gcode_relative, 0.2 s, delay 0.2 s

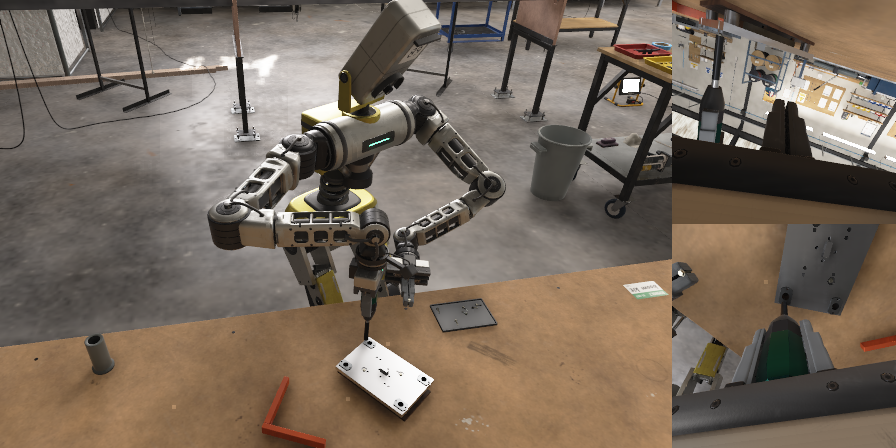R 386 -283 151, 1 0 -100, 53 -85 0, 35. L 393 -152 90, 70 -70 -14, 70 72 -6, 2. Base. Camera 944 -883 925, -62 55 -57, 65 76 2

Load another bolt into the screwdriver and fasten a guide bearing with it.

T1 G91 G1 X0.1 Y0.0 Z-1.0 A0.0 B0.0 C0.0 S24.9
T2 G91 G1 X-0.5 Y-0.4 Z0.3 A0.1 B-0.3 C0.0 S0.0
